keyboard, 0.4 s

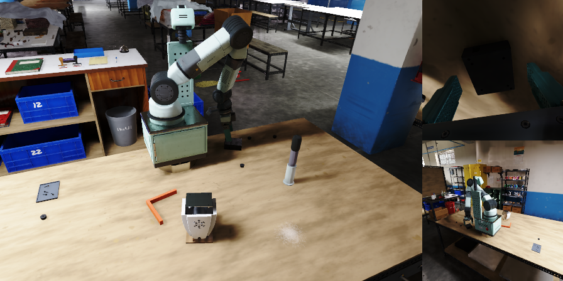R 104 726 1274, 20 98 -2, 12 0 99, 94. Camera 797, 1 52 86, 100 -1 0

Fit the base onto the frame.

> d5 f28 s3
